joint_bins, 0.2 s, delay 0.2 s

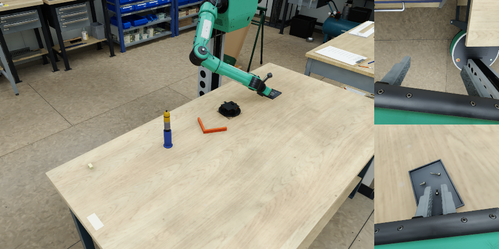R joints 44 50 -79 89 -59 32 -78, 553 -158 18, 16 80 -58, 98 -21 -2, 16. L joints 60 103 -42 129 -73 100 19, 337 475 406, 0 0 -100, -19 -98 0, 92. Torso joints 696. Base. Camera 1376 -1686 960, -59 56 -59, 69 73 0

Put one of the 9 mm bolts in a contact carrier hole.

128 128 128 128 128 128 128 36 128 128 128 128 128 128 128 214 128 128 128 128
